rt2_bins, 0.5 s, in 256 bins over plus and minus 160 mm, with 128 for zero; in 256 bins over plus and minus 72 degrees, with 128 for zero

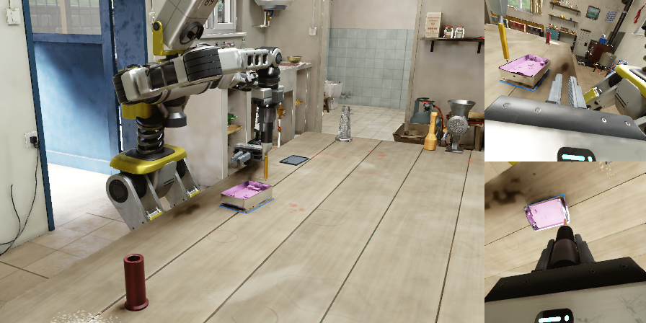R 381 8 240, -1 1 -100, 17 99 0, 36. L 232 93 87, 0 -100 -6, -100 0 -1, 14. Base. Camera 967 -1302 553, -44 85 -29, 89 46 1

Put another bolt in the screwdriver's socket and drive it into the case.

0 135 124 122 128 128 130 194 128 128 128 128 128 128 223 128 128 128
